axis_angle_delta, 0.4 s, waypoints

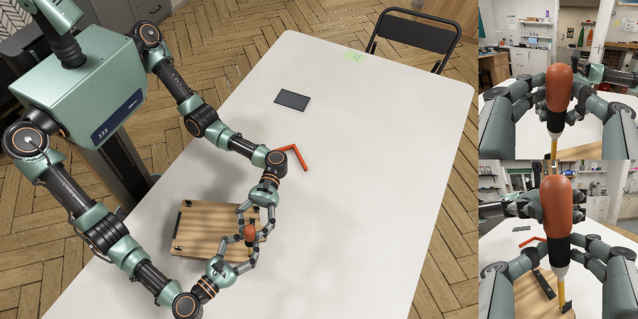R 661 -113 218, 18 98 -3, 98 -18 1, 24, tips 0 -20 143, 12 21 144, -12 21 144. L 662 -98 265, 16 -99 4, -99 -16 2, 28, tips 0 23 145, 12 -21 146, -12 -22 146. Base. Camera 833 -365 1088, -32 46 -83, 86 51 -5

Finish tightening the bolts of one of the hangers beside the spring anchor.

right position: -0.1 0.0 -0.2; rotation: -0.88 0.02 -0.47 0.1; gripper: 0.8; thumb: 0.0 2.7 -1.3; index: 0.0 -2.3 -0.8; middle: 0.0 -2.3 -0.8
left position: 0.0 0.1 -0.1; gripper: 1.3; thumb: 0.0 -3.1 -1.4; index: 0.0 2.6 -1.1; middle: 0.0 2.6 -1.1
base: 0.0 0.0 0.0
